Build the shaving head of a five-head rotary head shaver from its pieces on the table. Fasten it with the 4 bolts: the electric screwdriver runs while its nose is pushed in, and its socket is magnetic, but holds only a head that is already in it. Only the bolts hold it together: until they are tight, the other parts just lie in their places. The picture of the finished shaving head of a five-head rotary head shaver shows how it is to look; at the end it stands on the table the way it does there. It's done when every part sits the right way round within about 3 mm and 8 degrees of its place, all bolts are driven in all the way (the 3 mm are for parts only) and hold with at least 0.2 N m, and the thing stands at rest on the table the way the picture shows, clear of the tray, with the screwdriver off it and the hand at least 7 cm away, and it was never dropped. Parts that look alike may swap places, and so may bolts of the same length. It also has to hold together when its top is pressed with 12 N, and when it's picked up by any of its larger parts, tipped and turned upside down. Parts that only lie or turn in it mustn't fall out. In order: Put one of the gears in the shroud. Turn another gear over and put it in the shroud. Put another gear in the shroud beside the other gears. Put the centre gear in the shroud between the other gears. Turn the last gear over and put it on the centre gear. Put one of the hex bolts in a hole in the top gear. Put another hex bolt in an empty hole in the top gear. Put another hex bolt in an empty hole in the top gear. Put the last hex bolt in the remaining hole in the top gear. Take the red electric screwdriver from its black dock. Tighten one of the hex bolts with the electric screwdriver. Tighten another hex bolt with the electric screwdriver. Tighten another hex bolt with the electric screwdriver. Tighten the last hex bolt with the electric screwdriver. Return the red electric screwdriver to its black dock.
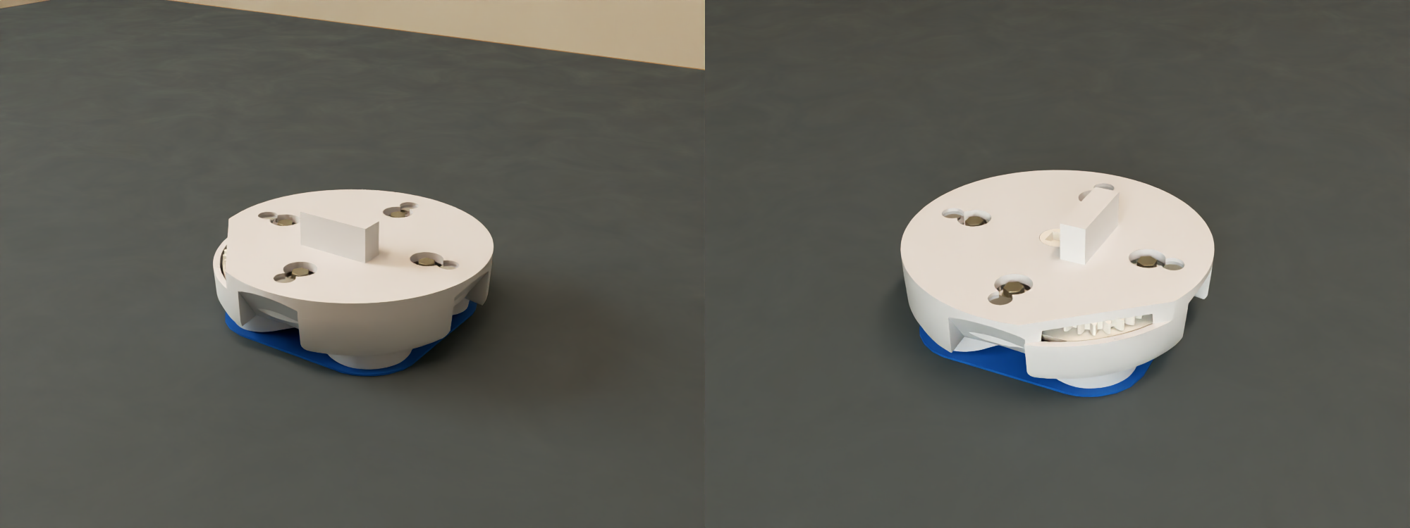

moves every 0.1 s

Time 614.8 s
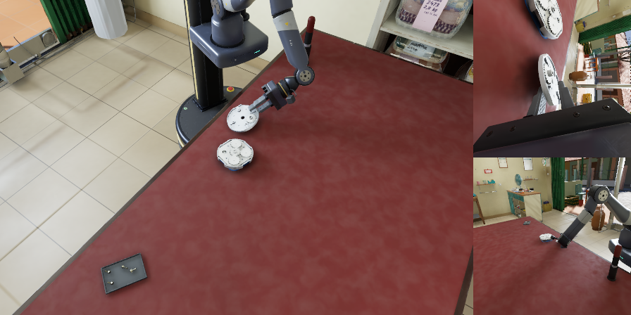C552 R513731486418550471453413483022e532634545

R497493500
R497493499499500500495
R497494499
R497495500
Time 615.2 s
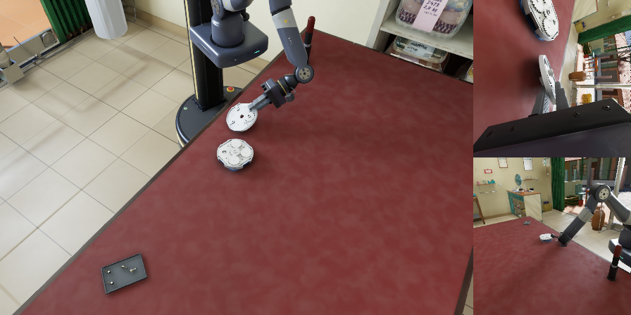C552 R512728485418550470453413483014e531632546

hold
hold
R499500500500500500486
hold
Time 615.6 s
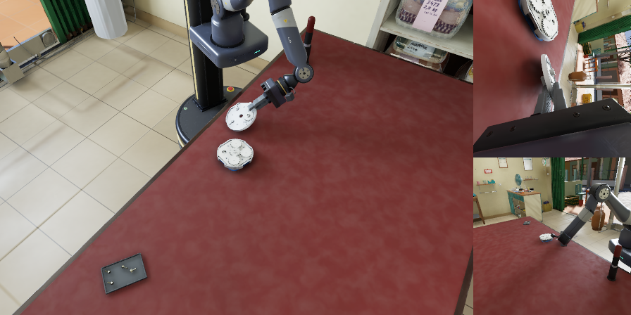C552 R512728485418550470453413483009e531632546

hold
R500499501
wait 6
R499498500
R499495500
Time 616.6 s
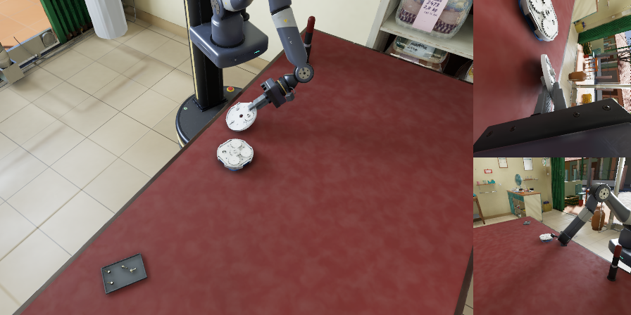C552 R512727485418550470453413483009e531632546

R499490501
R499485501
R500479501502499501500
R500477501505498502500
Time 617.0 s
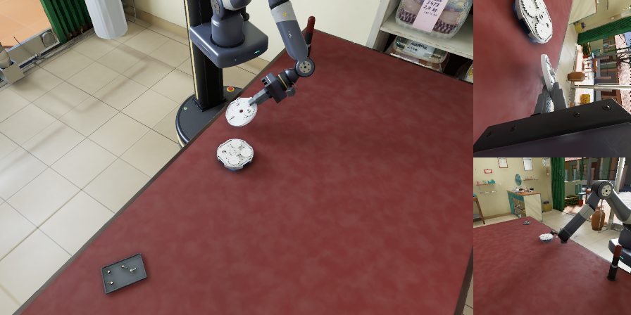C552 R512720486418550470454413481009e529628549

R500477500509497503500
R499479500515495505500
R499483500520492506500
R499487500523490507500
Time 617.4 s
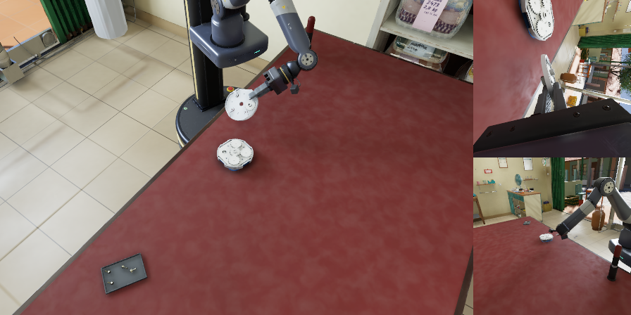C552 R512712485417551475464418455009e527625551

R499491499524490508500
R499494499525490507500
R499496499526490507500
R500496500526490506500
